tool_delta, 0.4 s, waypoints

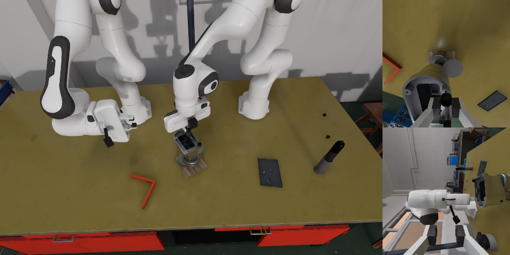R -247 550 535, 100 0 2, 0 100 0, 27. L -40 661 598, 0 100 0, 87 0 49, 15. Camera 884, -3 74 67, 100 4 0

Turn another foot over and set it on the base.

R500500500500500500500 L501500503500500500485
